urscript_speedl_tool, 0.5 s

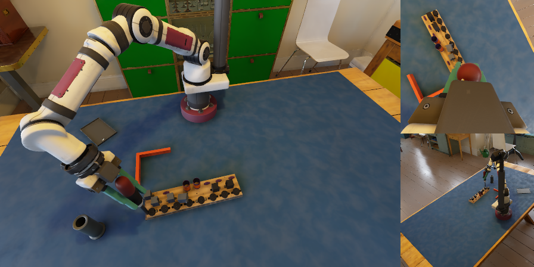R -173 455 175, 46 87 -16, -33 0 -94, 30. Camera 614, -2 77 64, 100 3 0

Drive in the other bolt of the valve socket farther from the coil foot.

speedl(in_tool([-0.001, 0.001, 0.000, 0.00, 0.00, 0.00]), a=5)
rq_move(255)
